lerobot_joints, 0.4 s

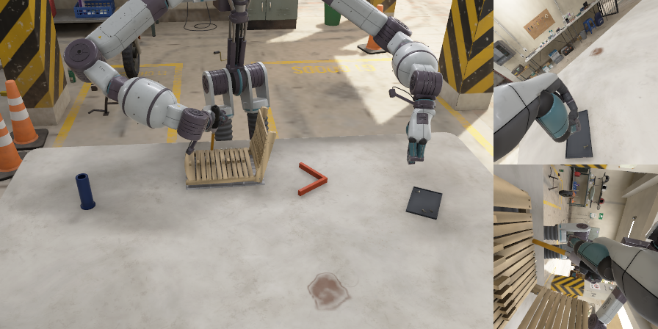R joints 21 63 -43 111 -52 88 8, 312 -193 152, -4 90 -44, -99 2 12, 0, tips 86 117 98, 31 58 100, 7 49 87. L joints 55 43 -52 84 63 -51 -7, 779 227 142, 5 -3 -100, -81 59 -6, 0, tips 24 -50 133, 28 -66 135, 9 -55 84. Torso joints 561. Base. Camera 1711 -815 966, -75 37 -54, 44 90 0
{"right_j1.pos": 21.4, "right_j2.pos": 62.8, "right_j3.pos": -42.9, "right_j4.pos": 110.6, "right_j5.pos": -51.9, "right_j6.pos": 88.3, "right_j7.pos": 7.8, "right_grip.pos": 0, "right_thumb_x.pos": 85.7, "right_thumb_y.pos": 116.8, "right_thumb_z.pos": 97.5, "right_index_x.pos": 31.1, "right_index_y.pos": 58.2, "right_index_z.pos": 100.4, "right_middle_x.pos": 6.8, "right_middle_y.pos": 48.9, "right_middle_z.pos": 86.6, "left_j1.pos": 54.5, "left_j2.pos": 42.8, "left_j3.pos": -52.3, "left_j4.pos": 84.2, "left_j5.pos": 63.2, "left_j6.pos": -50.6, "left_j7.pos": -7.0, "left_grip.pos": 0, "left_thumb_x.pos": 23.9, "left_thumb_y.pos": -50.5, "left_thumb_z.pos": 133.0, "left_index_x.pos": 27.7, "left_index_y.pos": -66.4, "left_index_z.pos": 134.9, "left_middle_x.pos": 8.9, "left_middle_y.pos": -55.0, "left_middle_z.pos": 83.6, "t1.pos": 560.7, "forward.pos": 0.0, "left.pos": 0.0, "turn_left.pos": 0.0}

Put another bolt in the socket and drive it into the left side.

{"right_j1.pos": 25.6, "right_j2.pos": 57.6, "right_j3.pos": -45.2, "right_j4.pos": 102.4, "right_j5.pos": -47.0, "right_j6.pos": 95.3, "right_j7.pos": 14.8, "right_grip.pos": 0, "right_thumb_x.pos": 83.3, "right_thumb_y.pos": 117.6, "right_thumb_z.pos": 98.3, "right_index_x.pos": 31.3, "right_index_y.pos": 57.6, "right_index_z.pos": 95.8, "right_middle_x.pos": 7.4, "right_middle_y.pos": 51.1, "right_middle_z.pos": 80.9, "left_j1.pos": 56.0, "left_j2.pos": 45.9, "left_j3.pos": -52.6, "left_j4.pos": 94.9, "left_j5.pos": 65.9, "left_j6.pos": -50.2, "left_j7.pos": -14.6, "left_grip.pos": 0, "left_thumb_x.pos": 23.9, "left_thumb_y.pos": -52.3, "left_thumb_z.pos": 131.9, "left_index_x.pos": 27.9, "left_index_y.pos": -64.2, "left_index_z.pos": 133.7, "left_middle_x.pos": 8.9, "left_middle_y.pos": -54.2, "left_middle_z.pos": 83.0, "t1.pos": 560.9, "forward.pos": 0.1, "left.pos": 0.0, "turn_left.pos": 0.0}
